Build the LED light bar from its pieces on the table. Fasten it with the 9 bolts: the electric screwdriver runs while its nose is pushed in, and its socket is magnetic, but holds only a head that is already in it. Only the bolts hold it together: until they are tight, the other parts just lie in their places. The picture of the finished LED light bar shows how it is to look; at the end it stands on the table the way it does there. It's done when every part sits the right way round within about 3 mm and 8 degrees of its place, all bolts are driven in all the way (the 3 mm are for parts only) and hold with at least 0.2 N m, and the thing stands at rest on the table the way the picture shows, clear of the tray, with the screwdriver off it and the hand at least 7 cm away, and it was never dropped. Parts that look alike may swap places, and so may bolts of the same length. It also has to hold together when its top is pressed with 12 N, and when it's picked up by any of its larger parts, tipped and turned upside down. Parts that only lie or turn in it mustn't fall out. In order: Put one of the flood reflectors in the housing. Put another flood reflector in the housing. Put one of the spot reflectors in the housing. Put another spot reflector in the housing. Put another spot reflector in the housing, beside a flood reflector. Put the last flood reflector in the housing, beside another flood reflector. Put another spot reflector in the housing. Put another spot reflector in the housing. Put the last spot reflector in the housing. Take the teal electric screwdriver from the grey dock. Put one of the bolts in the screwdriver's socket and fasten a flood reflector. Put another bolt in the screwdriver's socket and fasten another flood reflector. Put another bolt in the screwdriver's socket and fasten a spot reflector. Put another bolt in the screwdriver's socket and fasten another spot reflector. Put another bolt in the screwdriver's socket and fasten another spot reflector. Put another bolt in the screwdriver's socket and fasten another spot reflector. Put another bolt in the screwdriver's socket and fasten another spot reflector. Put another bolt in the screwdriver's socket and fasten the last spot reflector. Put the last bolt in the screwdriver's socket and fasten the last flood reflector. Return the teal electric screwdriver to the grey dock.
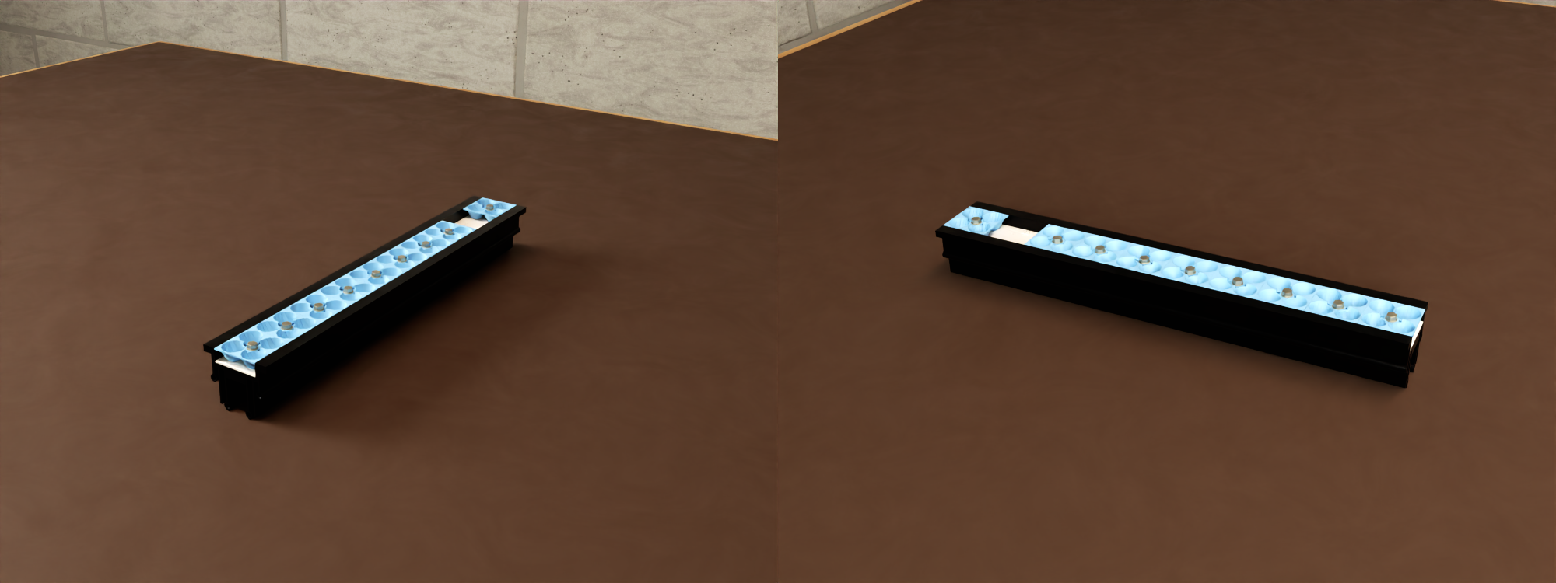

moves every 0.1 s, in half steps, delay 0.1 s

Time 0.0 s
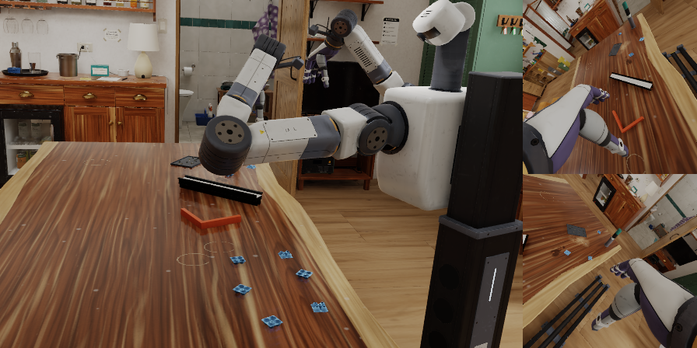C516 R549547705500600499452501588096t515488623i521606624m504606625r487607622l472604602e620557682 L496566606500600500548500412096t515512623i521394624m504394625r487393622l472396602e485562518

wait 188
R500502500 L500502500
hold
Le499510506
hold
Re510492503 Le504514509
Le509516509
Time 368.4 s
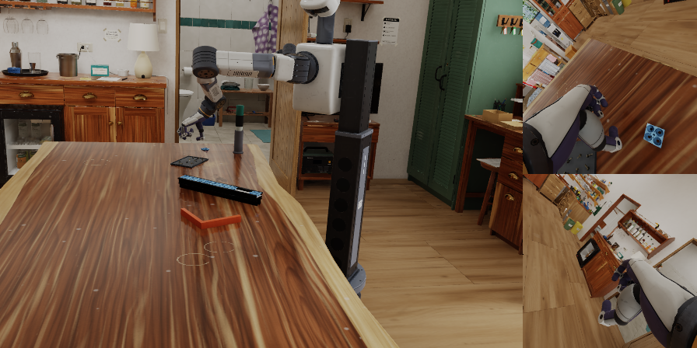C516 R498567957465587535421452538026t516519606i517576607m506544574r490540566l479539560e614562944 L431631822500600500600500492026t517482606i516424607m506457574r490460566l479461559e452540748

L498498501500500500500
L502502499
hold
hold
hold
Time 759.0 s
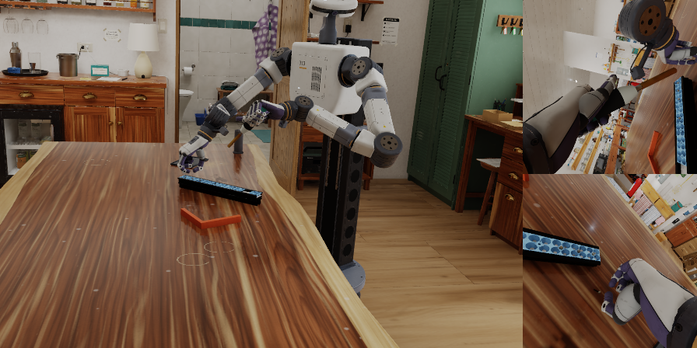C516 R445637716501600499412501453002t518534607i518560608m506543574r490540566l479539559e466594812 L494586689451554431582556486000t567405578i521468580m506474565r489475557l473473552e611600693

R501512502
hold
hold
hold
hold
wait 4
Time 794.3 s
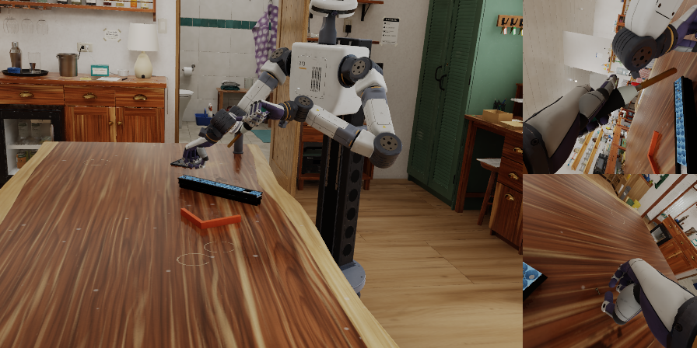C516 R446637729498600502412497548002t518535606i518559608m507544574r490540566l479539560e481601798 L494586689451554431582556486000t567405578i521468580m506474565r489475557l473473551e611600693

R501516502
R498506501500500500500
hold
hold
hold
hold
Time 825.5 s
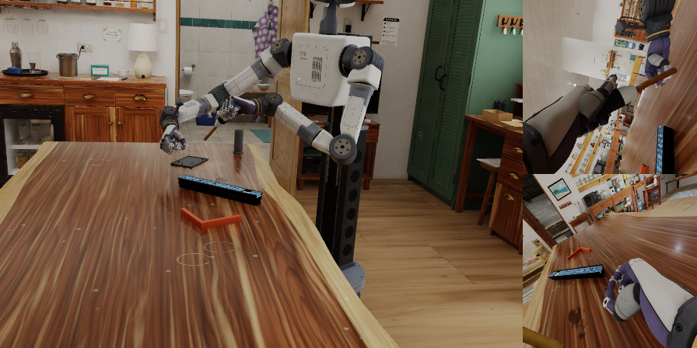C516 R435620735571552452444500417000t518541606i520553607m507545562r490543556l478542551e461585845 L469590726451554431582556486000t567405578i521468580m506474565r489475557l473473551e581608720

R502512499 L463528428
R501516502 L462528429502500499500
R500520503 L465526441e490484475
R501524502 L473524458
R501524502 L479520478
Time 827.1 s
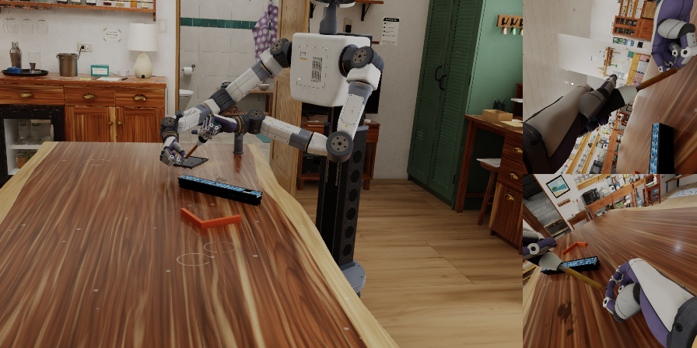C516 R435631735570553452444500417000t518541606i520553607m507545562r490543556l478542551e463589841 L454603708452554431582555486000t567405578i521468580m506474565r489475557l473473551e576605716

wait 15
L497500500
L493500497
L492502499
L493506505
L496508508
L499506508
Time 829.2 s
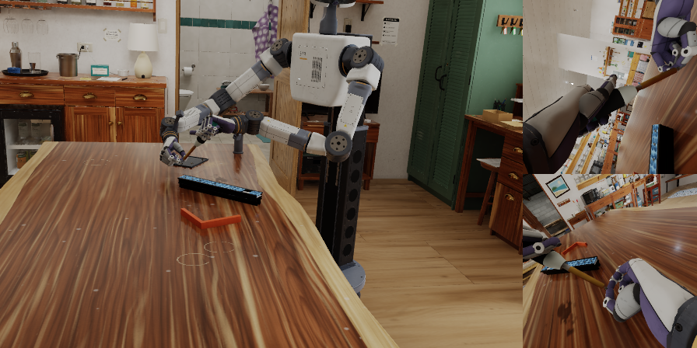C516 R435631735570553452444500417000t518541606i520553607m507545562r490543556l478542551e463589841 L452604708452554431582555486000t567405578i521468580m506474565r489475557l473473551e575605717

L499502506
R502498499 L498500504
L496498501
L496498498
L498502497
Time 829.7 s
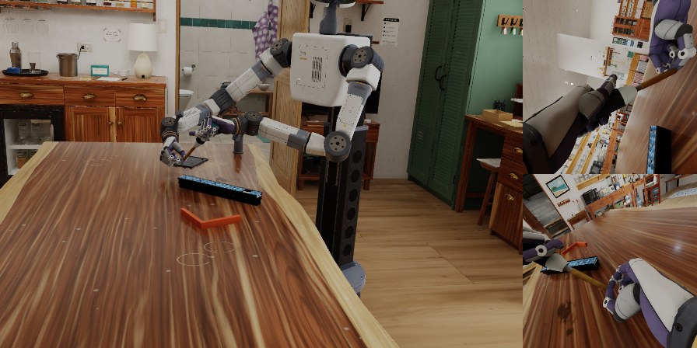C516 R435632735570553452443500418000t518541606i519553607m507545562r490543556l478542551e463589841 L451605709452554431582555486000t567405578i521468580m506474565r489475557l473473551e574605718

L500504497
L503504498
R502498499498500501500 L504502502500498500500
R502498499498502501500 L503500505502496499500
R500496500497504502500 L501500509503494498500
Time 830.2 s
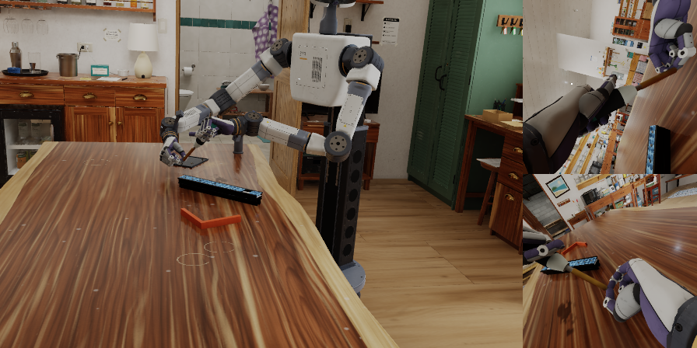C516 R435632735570553452443500418000t518541606i519553607m507545562r490543556l478542551e463589841 L452606708452554431582555486000t567405578i521468580m506474565r489475557l473473551e575605718

R500496500493508505500 L497500507505492497500
R502496499492510506500 L497500502507488493500
R504498499490512507500 L498502501510486490500
R504498499490514507500 L502504499511486492500e479498512
R504498499490514507500 L504506502511484492500
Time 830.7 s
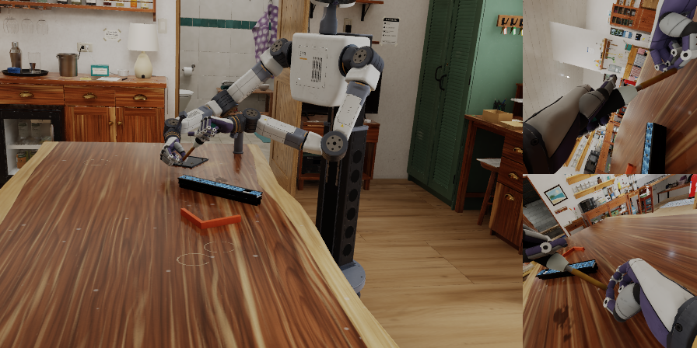C516 R434632735563552443437492423000t517541606i519553607m507545562r490543556l478542551e467592846 L452606709461561431586551497000t567405578i521469580m506474565r488475557l473473551e571605721

R504498499489514508500 L507506503511484492500
R504498502489512508500 L506506505511484492500
R506498501490512507500 L506504505510484493500
R503496500492512506500 L502502506508486494500
R502498499493510505500 L500500507507490495500
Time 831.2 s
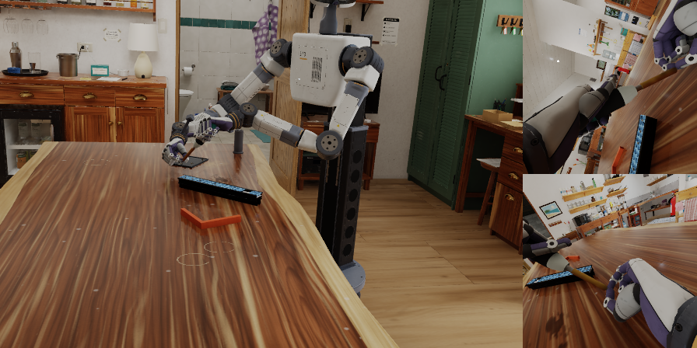C516 R434632735554551433430483431000t517541606i519553607m507545562r490543556l478542551e471596849 L454608709472569433588546511000t567405578i521469580m506474565r488475557l473473551e567605725

R502498499497504502500
R502498496502496499500 L495498503498500501500
R502496496507490495500t502506496i500496498 L494498502492510506500
R503496493511484492500 L493496500487518509500
R504498495515478490500 L493496500484522512500
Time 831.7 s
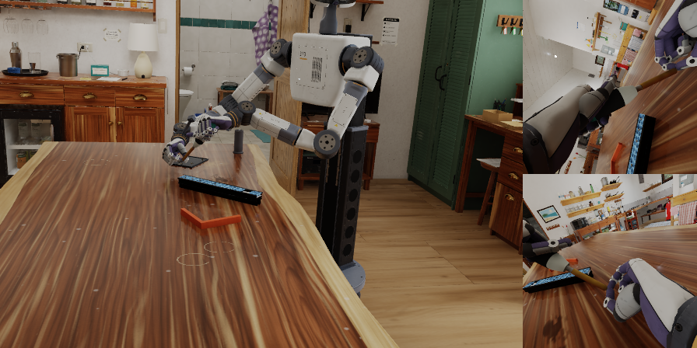C516 R434631735553550432429482432000t517541606i519553607m507545562r490543556l478542551e472596849 L454607709474569433588546513000t567405578i521469580m505474565r488475557l473473551e566605726

R502498496516476488500 L491494501482524513500
R500498497518476487500 L491496501480524514500
R500498497519476489500 L491496501482524516500
R502498499519474489500t502503498i500498499m500500501 L492496503483524514500e524494471
R503498498518474487500t501501500i501497498m500500502r500500501l501499501 L491496501482524513500
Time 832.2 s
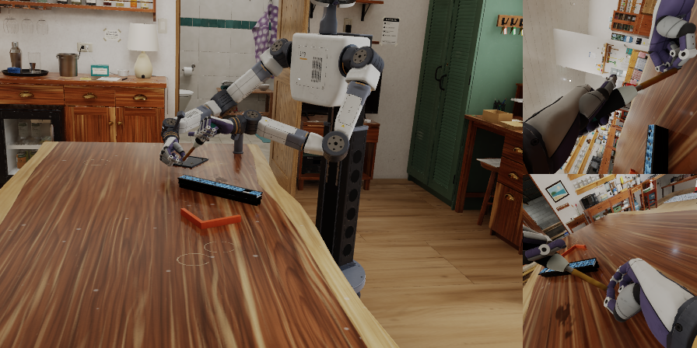C516 R435632735571552453445501417000t517543604i519553608m507545562r490543556l478542551e462588838 L451605709450553431581556484000t567405578i521469580m505474565r488475557l473473551e575605717

R502498496518476487500m499499503r500499502l501499502 L491496501482522513500
R502498496518478487500m499499503 L493496500484520512500
Rr500499502l500499502
R504496499501498502500m500500502 L500500500498498501500
R506496501493508507500 L503502500507488495500
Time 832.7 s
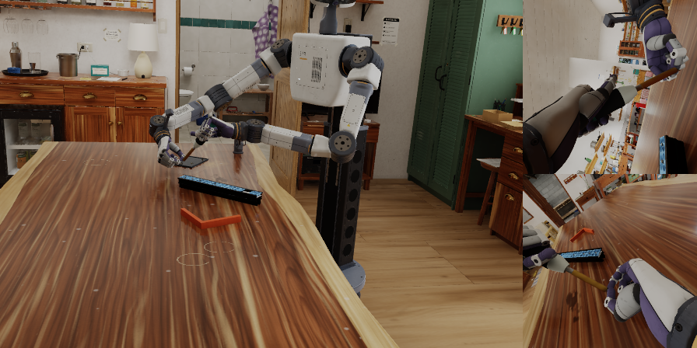C516 R435631735582550472459516410000t516543604i519553608m506544566r490542558l479541553e459582827 L449604709436541435573559465000t567405578i521469580m506474565r488475557l473473551e578604713

R505496504487516509500e508518556 L503502500511482492500
R504496502484522512500 L504502499513478491500
R506498501484522512500 L508502501515476490500
R504498499487516509500 L510500500511482492500
R503498500493508505500 L507496500505490497500
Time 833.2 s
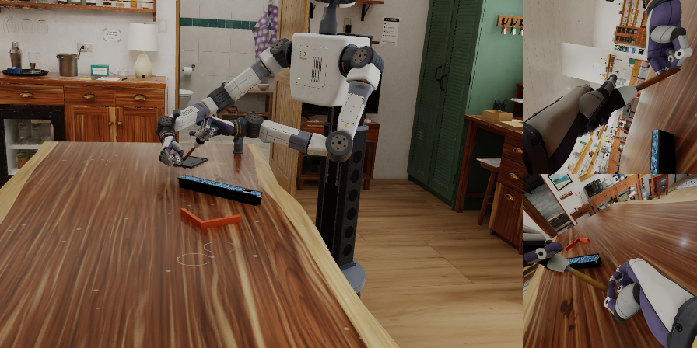C516 R435631735573553456447503415000t516543604i519553608m506544567r490541559l478540554e462587839 L451605709448552432580556481000t567405578i521469580m506474565r488475557l473473551e575604716

hold
R500500500500502500500
L500498500500498500500
hold
R501500502
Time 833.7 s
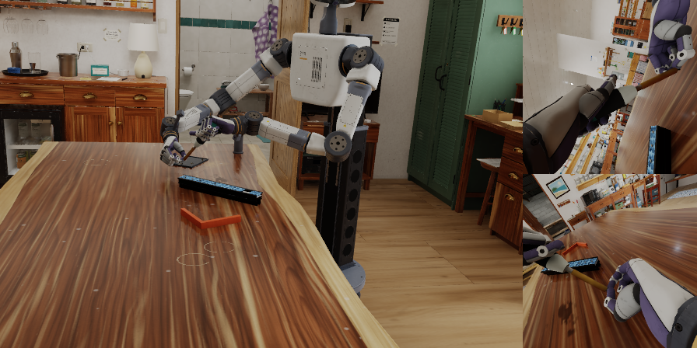C516 R435631734570553452443500418000t517543604i519553608m506544567r490541559l478540554e463588841 L452605709452554431582555486000t567405578i521469580m506474565r488475557l473473551e575605717

hold
hold
L502496499
L503492498
L504492495
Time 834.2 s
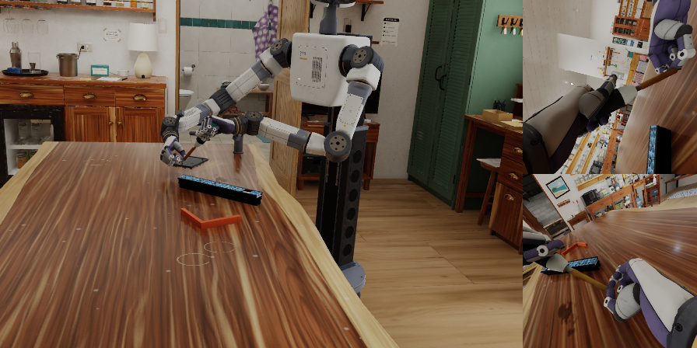C516 R435631735570553452443500418000t517543604i519553608m506544567r490541559l478540554e463588841 L452605709452554431582555486000t567405578i521469580m506474565r488475557l473473551e575605717

L505492497
L503494498
hold
hold
R500502500
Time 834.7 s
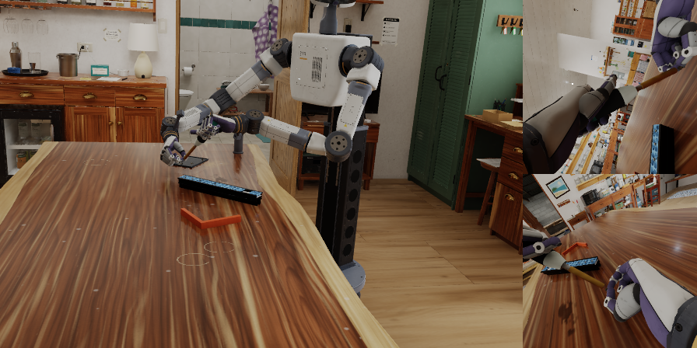C516 R435631735570553452443500418000t517543604i519553608m506544567r490541559l478540554e463588841 L453603708452554431582555486000t567405578i521469580m506474565r488475557l473473551e575604717

hold
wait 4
Rt501498501i500500499m500500501r500500501l501500501
Rt500490502i498509500m500499504r500499503
Rt499482502i498516500m500500506r500497504l500500502
Rt499481501i497516500m500500505r500498504l501498503
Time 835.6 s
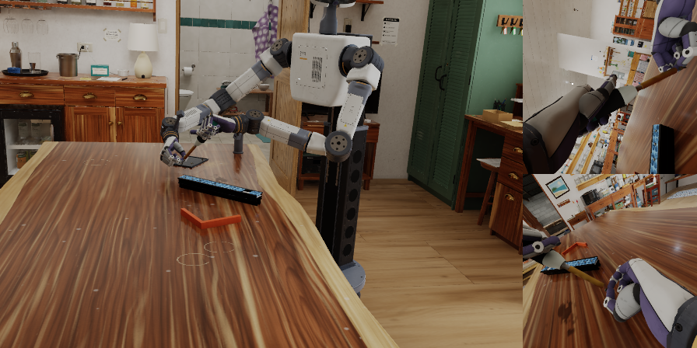C516 R435631735570553452443500418000t518540605i519555607m506544568r490541560l479540554e463589841 L452603708452554431582555486000t567405578i521469580m506474565r488475557l473473551e575604717

Ri498512500m500500503l500498503
Rm500500502l500499503
Rr500501501
Rr500501501
Rr500501501l500501501
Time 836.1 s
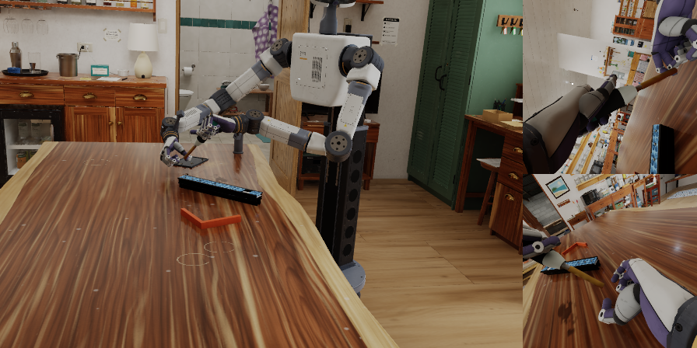C516 R435631735570553452443500418021t517522606i517573608m506544574r490540565l479539559e463589841 L452603708452554431582555486000t567405578i521469580m506474565r488475557l473473551e575604717

Rr500501501
L503496498
L507490495
L510484493
L513482494
L513486494
L509490496
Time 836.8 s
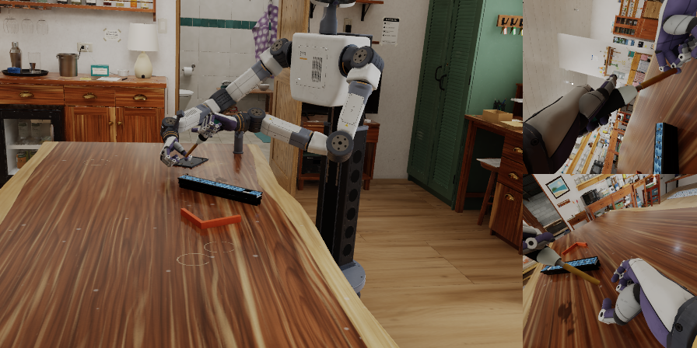C516 R435631735570553452443500418022t517522606i517573608m506544574r490541566l478539559e463589841 L455601707452554431582555486000t567405578i521469580m506474565r488475557l473473551e577604715

hold
hold
hold
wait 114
R500498500501500502500t501507500i501493500 L503496500
R501498502505502507500t501512500i502488500 L510494497
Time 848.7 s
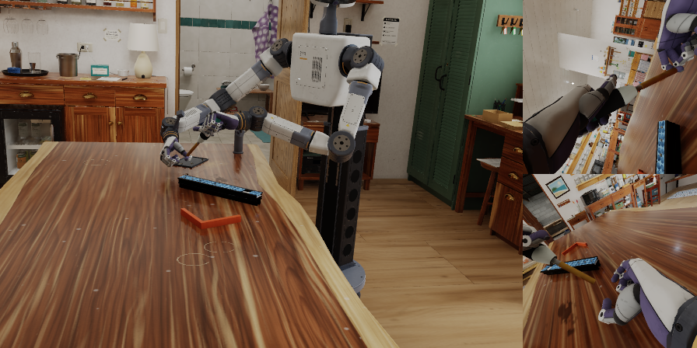C516 R435631735570553452443500418022t517522606i517573608m506544574r490541566l478539559e463589841 L455600706452554431582555486000t567405578i521469580m506474565r488475557l473473551e577604714

R502498503512504513500i502488500 L521492492e517496483
R504500502524510527500i500495500 L536484484
R506498501531512537500t500499500 L547476479
R508496501532514541500t500495499i500498498m500500499r500500499l501500499e456434529 L553474474
R510498503531512540500t500499498i501494497m500500497r500500497l501500497 L555474473
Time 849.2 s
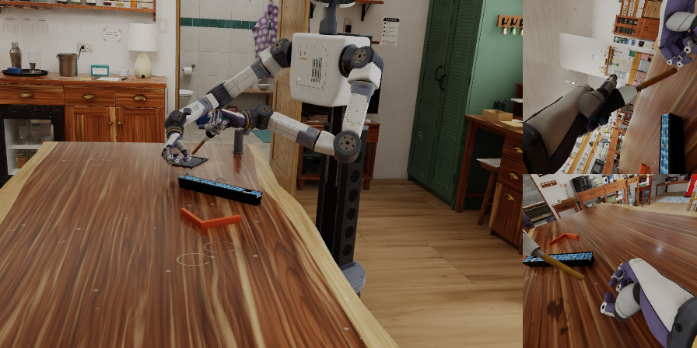C516 R435632735557571458438502421004t518533606i518562608m506544574r490541566l478539559e459582847 L462597703452554431582555486000t567405578i521469580m506474565r488475557l473473551e583603710

R510500503531512540500t500502498i501492497 L556474472
R508502501535514542500i501494499m500500497r500500497 L559476473
R507504500536516543500t500503500m500500497r500500497l500500498 L561478476502500499500
R509510499538516547500t500498502i499505503m500500499r500500499l500500499 L566476472e565474464
R507518500537516542500t500501501m500499503r500500502l500500502 L567474470
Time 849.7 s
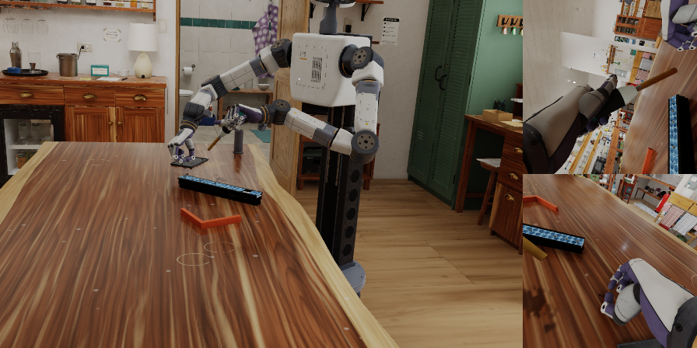C516 R437633737522595478429500429000t518533604i519554605m506544570r490540562l479540556e454575846 L477591697452554431582555486000t567405578i521469580m506474565r488475557l473473551e597600702

R504524499529512531500t500501501m500500505 L562476470
R502528499517508517500t500502501m500499503l500500503 L551480476502502499500
R501524502m500501502r500500502 L536484482
R500514503r500500502 L520490490
Rl500500501 L509496496
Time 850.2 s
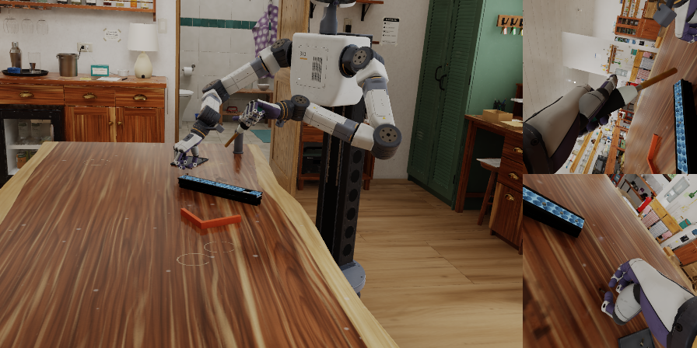C516 R437639737498600497424497435002t518534606i518560608m506543574r490540564l479539559e456579837 L491586690451554432582555485000t567405578i521469580m506474565r488475557l473473551e612593695

R500502500
L500498500
hold
hold
hold
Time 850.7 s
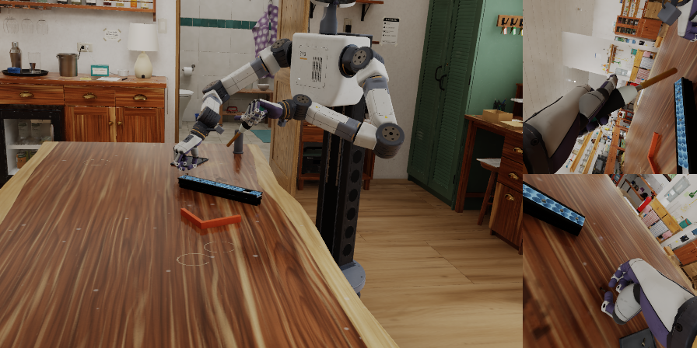C516 R437640737498600498424497435002t518534607i518560608m506544574r490540566l479539560e456579837 L492585689451554432582555485000t567405578i521469580m506474565r488475557l473473551e613592695

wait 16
R500502500
R500504497500502500500
R502508496500504500500
R502508496500506500500
R502506496500506500500
R500504497
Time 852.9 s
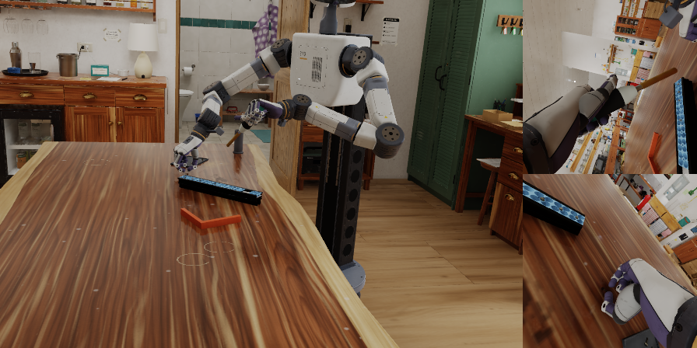C516 R437641737498600498422497437002t518534607i518560608m506544574r490540566l479539560e457580836 L492585689451554432582555485000t567405578i521469580m506474565r488475557l473473551e613592695

R500506497500502500500
R500508500
R500508500
R500508503
R500508500
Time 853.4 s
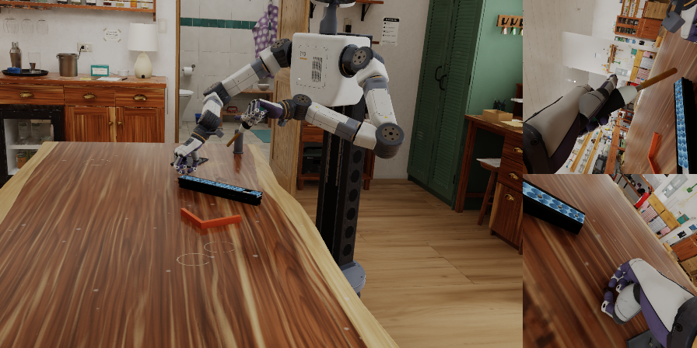C516 R437643736498600498421497439002t518534607i518560608m506544574r490540566l479539560e458581835 L492585689451554432582555485000t567405578i521469580m506474565r488475557l473473551e613592695

R500510500
R502510499
R500500500
hold
R500500500t500499500
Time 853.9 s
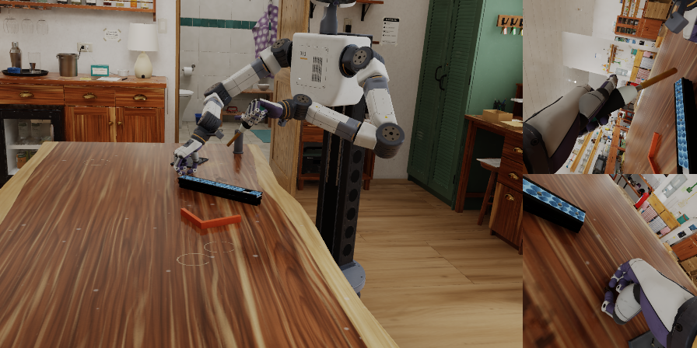C516 R437644736498600498421497439002t517535606i518560608m506544574r490540566l479539560e458582835 L493585689451554432582555485000t567405578i521469580m506474565r488475557l473473551e613592695

hold
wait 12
R500502500
R500504500
R502506499
Rt500501500i500499500
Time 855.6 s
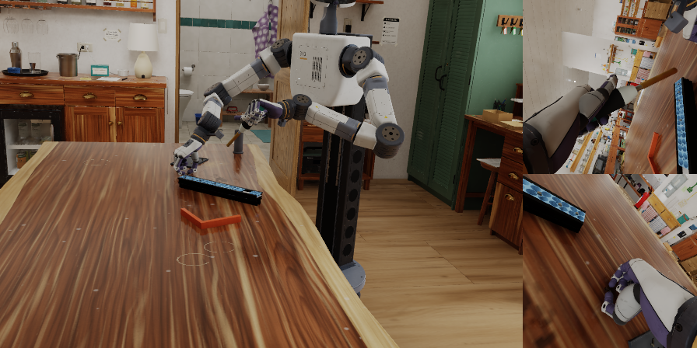C516 R437644736498600498421497439003t517534606i518559608m506544574r490540566l479539560e458582835 L492585689451554432582555485000t567405578i521469580m506474565r488475557l473473551e613592695

Rt500503499i500497499m500500499r500500499l500500499
R500504500t501506498i501495498m500500497r500500497l500500497
Rt501506498i501495498l501500497
Ri501496498m500500497r500500497
Ri500497499m500500497r500500497l501501498
R501502502t500502500m500500497l500500498
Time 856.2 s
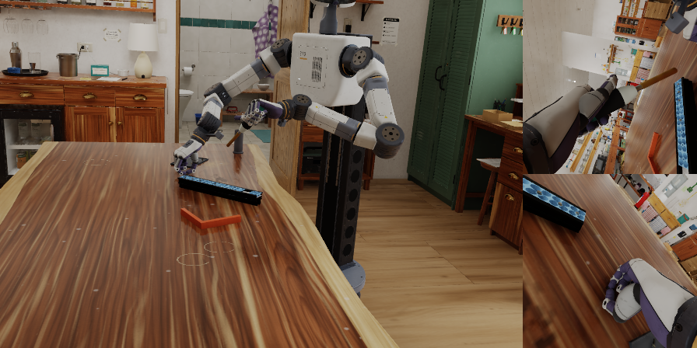C516 R437645736498600498421497439000t518540604i519555605m507544571r490540563l479539557e458582835 L492585689451554432582555485000t567405578i521469580m506474565r488475557l473473551e613592695

Rt500502499i500497500m500500497r500500497l500500498
R501504502t500503499m500500497r500500497l500500498
Rm500500497l500501498
Rt500502500m500500497r500501497l500501498
Rt500501500i500498500m500500497l500501498
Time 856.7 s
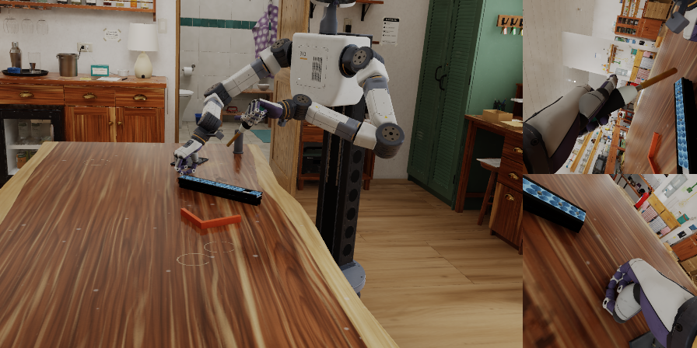C516 R437644736498600497421497439000t518540604i519554606m507544566r491540559l479540553e458582835 L492585689451554432582555485000t567405578i521469580m506474565r488475557l473473551e613592695

Rt500503499i500497499m500501498
Rm500501498r499501499l500501499
R501504502i501496499
Rt500504499r499501499
Rr500502499
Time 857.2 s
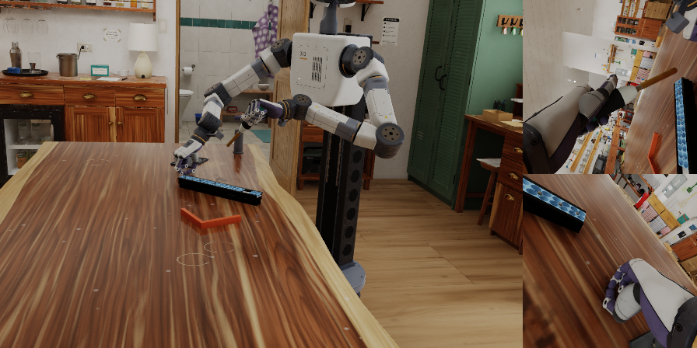C516 R437644736498600497421497439000t518540605i519554606m507545563r490542557l478542551e458582835 L492585689451554432582555485000t567405578i521469580m506474565r488475557l473473551e613592695

Rt500504498
Ri500495498
Rt500504498
hold
Re580592502
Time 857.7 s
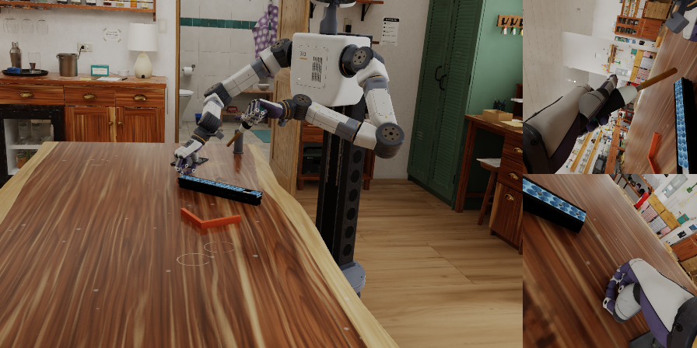C516 R437644736498600497421497439000t518541605i519554607m507545563r490543556l478542551e458582835 L492585689451554432582555485000t567405578i521469580m506474565r488475557l473473551e613592695

Rt500502500i500498499m500500501r500499501
R499508508m500500502r500499502l500499501
Rm500499503l500499502
Rr500499502
Rt500502499i500497499
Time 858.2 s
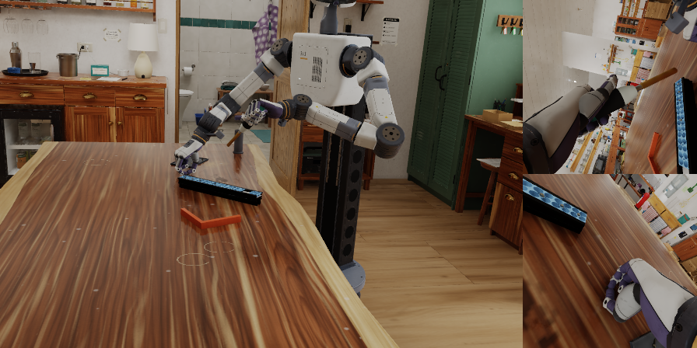C516 R438644736498600497421497439000t518541605i519554607m507544565r490542558l478541553e468594835 L493585689451554432582555485000t567405578i521469580m506474565r488475557l473473551e613592695

Ri501496498
Rt501503498m500501499r500501499l501500499
Rt501504498i501495498
Rt500504498m500501498r499501498l500501498
hold
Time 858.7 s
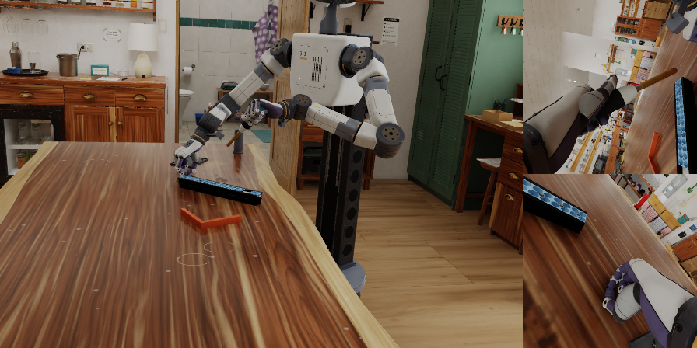C516 R437644736498600497421497439000t518541605i519554607m507545564r490542557l479541552e468594835 L492585689451554432582555485000t567405578i521469580m506474565r488475557l473473551e613592695

hold
Rm500500499r500501499
L498500501
R500504503 L489504505
R500500503 L475508513
R500494503 L450516523
R497484502499500498500 L427522532
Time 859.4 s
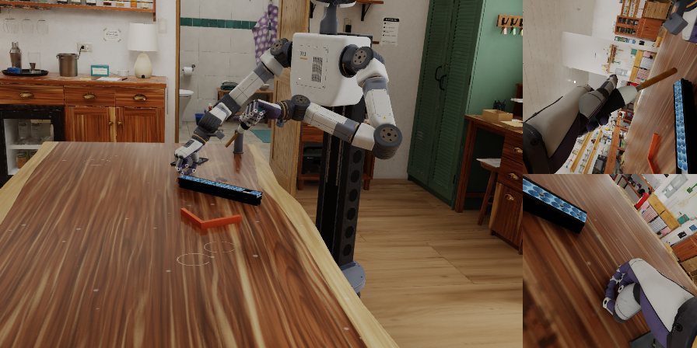C516 R437644736498600497421497439000t518541605i519554607m507545563r490543556l478542551e468594835 L490586690451554431582555485000t567405578i521469580m506474565r488475557l473473551e610594696

R496462501494498495500 L413526537
R496444501486494488500i501495497 L410526539
R494440502479490481500 L413528540e416520538
R492450503474488474500 L419526538
R492472503471486466500 L432526532
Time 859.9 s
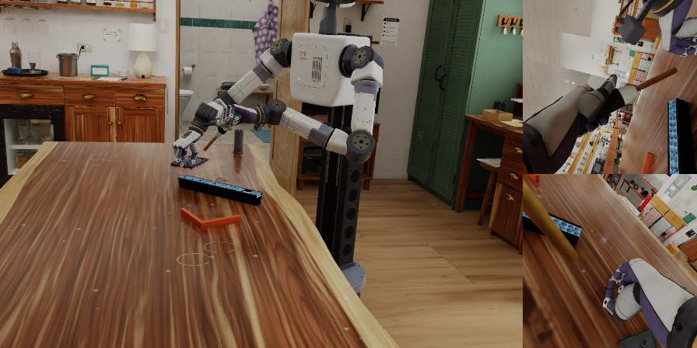C516 R437633736509599487424498435000t518541605i519553607m507545563r490543556l478542551e464590841 L467594700452554431582555485000t567405578i521469580m506474565r488475557l473473551e585602707

R494492502467484460500 L443522523
R492504503464484457500 L461520518
R492506503463484458500 L473516514
R492508503464484460500 L484516512
R491512501464484460500 L488514511
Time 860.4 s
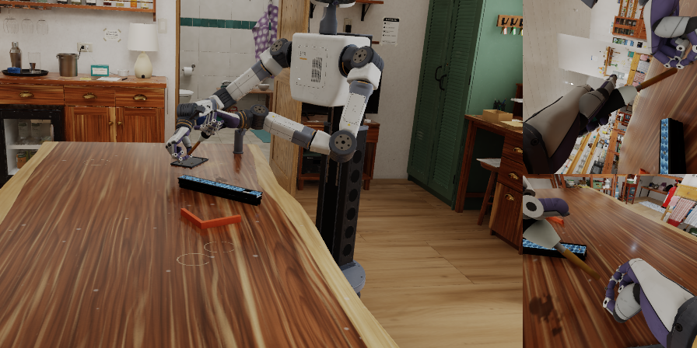C516 R436631735541584465433502426000t518541605i519553607m507545563r490543556l478542551e464588847 L456599705452554431582555485000t567405578i521469580m506474565r488475557l473473551e577603713

R492510499468486462500 L491514509
R494508499471488466500 L492512506
R499506498478490476500 L493508505
R499504498487494485500 L498504504
R499500498493498493500 L500502503
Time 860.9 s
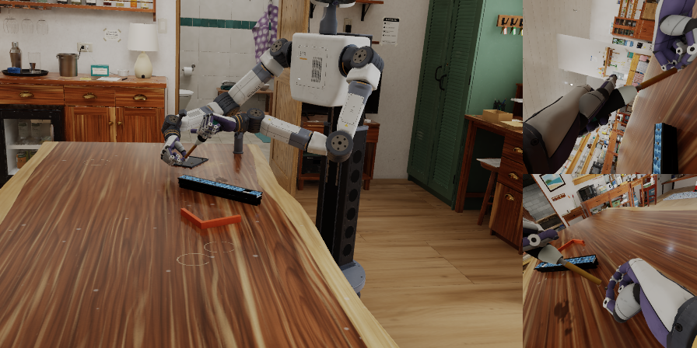C516 R435632735569555452443500418000t518541605i519553607m507545563r490543556l478542551e468593839 L453603707451554432582555485000t567405578i521469580m506474565r488475557l473473551e575604716

L501500502
hold
Rt501504498
hold
hold
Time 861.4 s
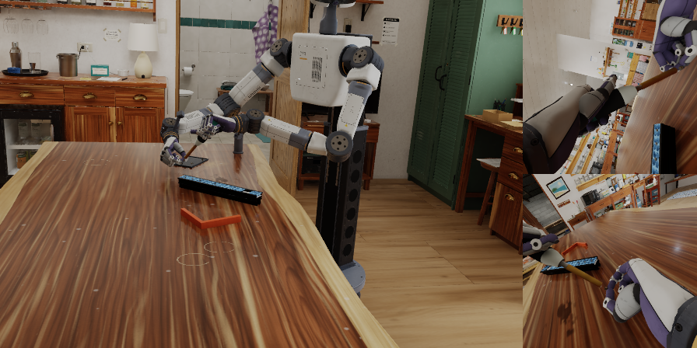C516 R435632734570553451443499418000t518541605i519553607m507545563r490543556l478542551e468594838 L453603707451554432582555485000t567405578i521469580m506474565r488475557l473473551e576604716

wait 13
L500502503
L498506504
L497512507
Rt501504499 L496512508
L497508507
